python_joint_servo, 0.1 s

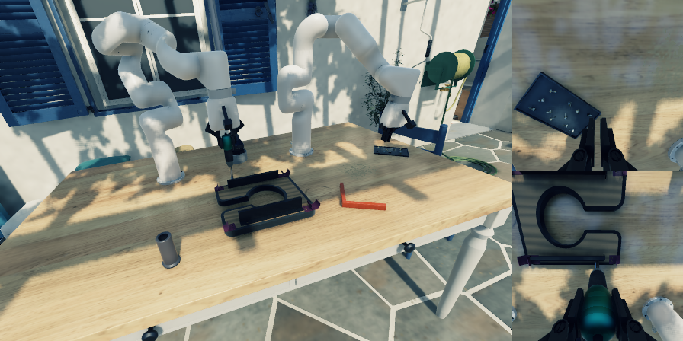R joints 34 -24 11 142 5 63 43, 296 -82 217, -1 -1 -100, -2 -100 1, 36. L joints -12 1 -44 137 2 50 -57, 279 645 102, -8 -12 -99, -1 -99 12, 7. Camera 1072 -184 487, -86 22 -46, 29 95 -8
right.servo_j([0.598, -0.420, 0.193, 2.473, 0.087, 1.093, 0.751])
right.gripper.move(0.036)
left.servo_j([-0.203, 0.026, -0.763, 2.390, 0.032, 0.879, -1.001])
left.gripper.move(0.007)

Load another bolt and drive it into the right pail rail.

right.servo_j([0.598, -0.421, 0.193, 2.471, 0.087, 1.095, 0.751])
right.gripper.move(0.000)
left.servo_j([-0.133, 0.107, -0.878, 2.442, 0.000, 0.733, -0.930])
left.gripper.move(0.008)
